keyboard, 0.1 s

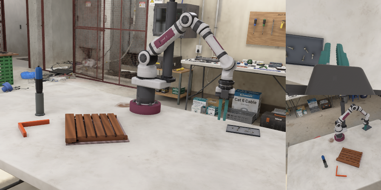R 379 402 1294, -1 100 -2, -96 -1 28, 12. Camera 468, 1 24 97, 100 -5 0

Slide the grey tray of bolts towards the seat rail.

> d8 f9 w5 e1
